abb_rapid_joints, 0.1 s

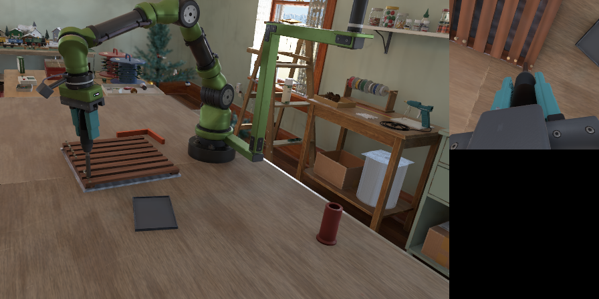R joints -24 32 -10 80 -23 90 132, 437 130 157, -12 -7 -99, -58 81 2, 31. Camera 584 1042 476, -49 -80 -36, -87 48 11
MoveAbsJ [-24.0,32.3,-9.8,80.0,-23.5,90.4,131.9], vmax, fine, tool0;
g_MoveTo 30.9;

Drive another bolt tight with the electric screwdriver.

MoveAbsJ [-24.2,32.3,-10.0,80.1,-24.1,90.6,132.1], vmax, fine, tool0;
g_MoveTo 0.0;
